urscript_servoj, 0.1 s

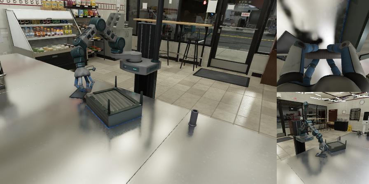R joints 38 -36 46 90 -24 36 -16, 650 5 821, 9 33 -94, 85 46 25, 43, tips 0 -31 155, 31 0 156, 0 30 156, -30 0 155. Torso joints 578. Base. Camera 1423 970 1358, -76 -50 -41, -57 82 5
servoj([0.6553, -0.6296, 0.8067, 1.5741, -0.4267, 0.6255, -0.2812])
rq_move(187)
set_thumb([0.000, -0.031, 0.155])
set_index([0.031, 0.000, 0.156])
set_middle([0.000, 0.030, 0.156])
set_ring([-0.030, 0.000, 0.155])
set_torso([0.578])
set_base([0.000, 0.000, 0.0000])

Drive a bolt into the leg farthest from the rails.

servoj([0.6276, -0.5903, 0.8171, 1.5505, -0.4000, 0.5938, -0.1460])
rq_move(210)
set_thumb([0.001, -0.016, 0.149])
set_index([-0.004, 0.004, 0.136])
set_middle([0.008, -0.004, 0.137])
set_ring([-0.003, 0.004, 0.141])
set_base([0.000, 0.000, -0.0005])
